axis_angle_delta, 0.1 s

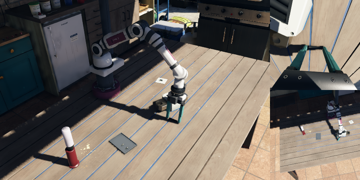R 474 -12 19, 0 -18 -98, 100 1 0, 56. Camera 943 -900 860, -52 65 -56, 80 60 -4

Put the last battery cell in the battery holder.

position: 0.0 0.0 0.1
